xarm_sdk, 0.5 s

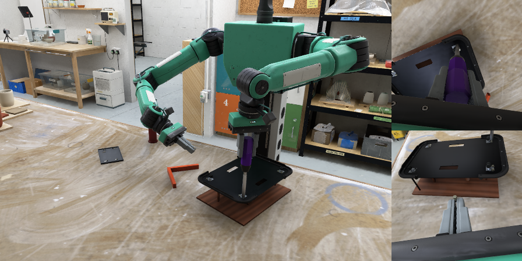R 610 -54 126, 0 89 -45, 100 0 0, 2. L 741 215 239, -3 -3 -100, 67 -74 0, 29. Base. Camera 1539 509 650, -80 -47 -38, -51 86 1
right.set_servo_cartesian([609.5, -54.2, 125.9, -179.4, -63.0, 89.2])
right.set_gripper_position(15)
left.set_servo_cartesian([740.9, 214.5, 238.7, 179.8, 2.5, 42.3])
left.set_gripper_position(221)
base.move(0.0, 0.0, 0.0)

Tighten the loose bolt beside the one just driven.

right.set_servo_cartesian([609.5, -54.2, 125.8, -179.4, -63.0, 89.2])
right.set_gripper_position(29)
left.set_servo_cartesian([740.3, 214.7, 233.6, 180.0, 2.7, 42.3])
left.set_gripper_position(0)
base.move(0.0, 0.1, 0.0)
